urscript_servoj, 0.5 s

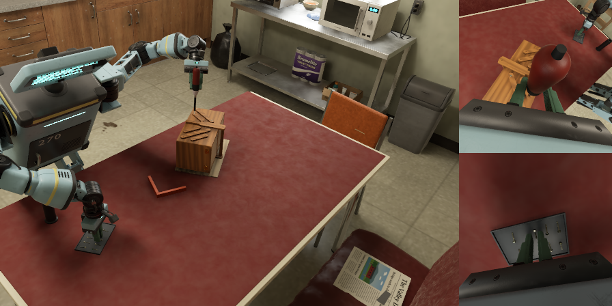R joints 132 21 -124 95 100 -60 -144, 519 -113 22, 1 0 -100, 53 -85 0, 11. L joints 111 122 -63 98 138 -86 -59, 289 583 322, 52 -49 -70, -68 -73 1, 33. Torso joints 360. Base. Camera 1482 -586 1174, -51 63 -59, 73 68 8
servoj([2.3084, 0.3702, -2.1692, 1.6556, 1.7418, -1.0414, -2.5171]) # right
rq_move(230) # right
servoj([1.9403, 2.1289, -1.1000, 1.7026, 2.4117, -1.5078, -1.0375]) # left
rq_move(179) # left
set_torso([0.360])
set_base([0.000, 0.000, 0.0000])

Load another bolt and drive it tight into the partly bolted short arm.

servoj([2.3037, 0.3706, -2.1712, 1.6577, 1.7353, -1.0370, -2.5127]) # right
servoj([1.9420, 2.1327, -1.0982, 1.7157, 2.4126, -1.4973, -1.0292]) # left
rq_move(203) # left
